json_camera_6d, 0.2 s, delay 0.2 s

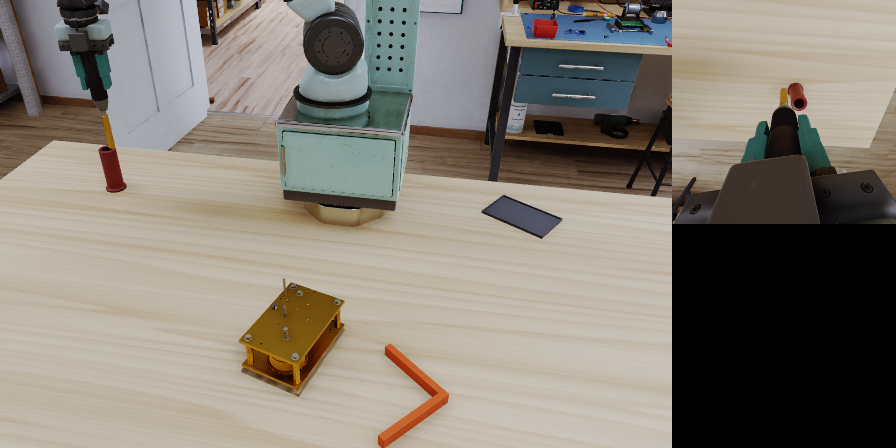R -500 -296 1213, 0 83 56, -100 4 -5, 33. Camera 719, 0 -83 -56
{"arm": {"position": [-0.500, -0.296, 1.213], "rotation": [0.062, 0.559, -0.827, -0.998, 0.036, -0.050], "gripper": 0.033}}

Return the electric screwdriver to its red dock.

{"arm": {"position": [-0.530, -0.313, 1.256], "rotation": [0.061, 0.562, -0.825, -0.998, 0.032, -0.053], "gripper": 0.000}}
